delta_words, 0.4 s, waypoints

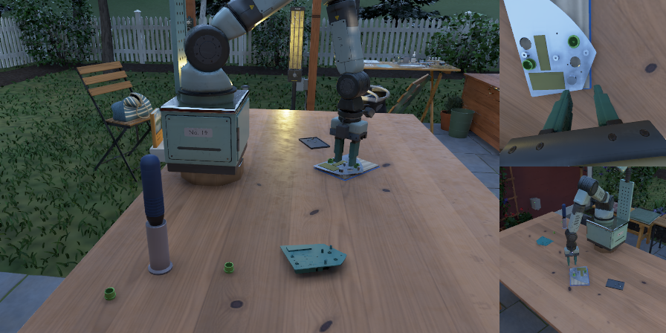R 287 421 1093, 0 100 1, 73 1 -68, 36. Camera 1241, 0 38 93, 100 0 0

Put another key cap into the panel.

R left 1 down 3 near 100 ccw 9
